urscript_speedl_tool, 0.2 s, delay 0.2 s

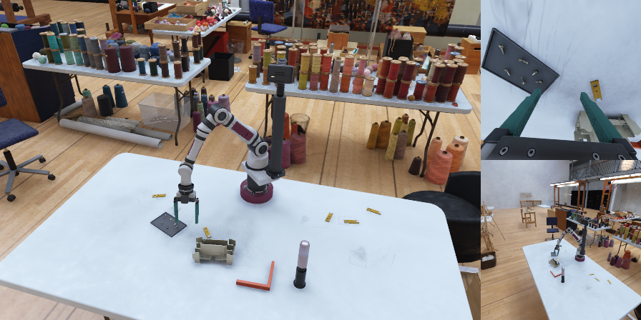R -245 1120 1209, -3 96 -29, 100 0 -8, 80. Camera 1174, 0 55 84, 100 0 0

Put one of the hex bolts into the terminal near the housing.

speedl(in_tool([-0.004, -0.155, -0.010, 0.19, -0.11, 0.74]), a=5)
rq_move(0)
